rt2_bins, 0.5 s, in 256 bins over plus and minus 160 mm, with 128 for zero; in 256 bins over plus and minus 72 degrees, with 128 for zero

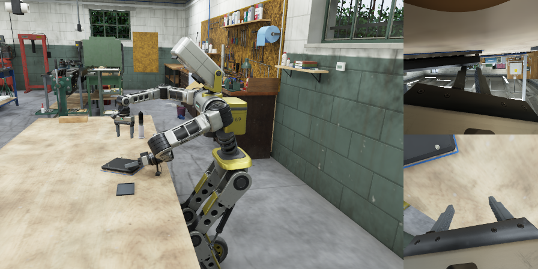R 489 -309 877, -1 -1 -100, 88 -48 0, 80. L 465 -6 803, 93 -21 -31, 30 91 29, 20. Base. Camera 400 1490 1395, -20 -94 -28, -98 20 2

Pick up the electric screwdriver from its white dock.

0 125 117 202 128 128 117 70 128 128 134 128 128 129 215 128 128 128
